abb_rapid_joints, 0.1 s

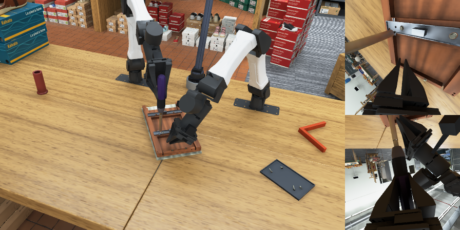R joints 38 0 110 6 91 0, 433 -15 197, 72 54 -44, -60 80 0, 27. L joints 24 27 98 21 77 52, 472 36 43, 41 -43 -80, -27 78 -56, 10. Camera 1211 289 725, -77 -26 -59, -34 94 3
T_ROB_R: MoveAbsJ [37.7,-0.4,110.1,6.2,91.1,0.2], vmax, fine, tool0;
T_ROB_R: g_MoveTo 27.1;
T_ROB_L: MoveAbsJ [24.3,26.8,98.0,20.7,77.3,52.0], vmax, fine, tool0;
T_ROB_L: g_MoveTo 10.1;

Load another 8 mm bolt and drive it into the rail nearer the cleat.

T_ROB_R: MoveAbsJ [37.6,-0.8,110.7,5.7,91.0,0.2], vmax, fine, tool0;
T_ROB_R: g_MoveTo 16.8;
